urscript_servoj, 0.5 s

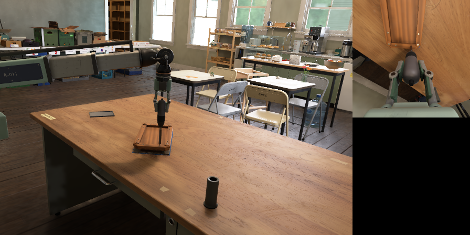R joints 31 98 150 150 0 -98 101, 691 -391 216, 0 0 -100, 74 -67 0, 34. Torso joints 610. Base. Camera -147 -1303 578, 68 66 -31, 71 -70 6
servoj([0.5458, 1.7072, 0.150, 0.150, -0.0033, -1.7130, 1.7580])
rq_move(164)
set_torso([0.610])
set_base([0.000, 0.000, 0.0000])

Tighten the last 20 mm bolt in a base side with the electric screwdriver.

servoj([0.5455, 1.7053, 0.150, 0.150, -0.0054, -1.7099, 1.7582])
rq_move(190)
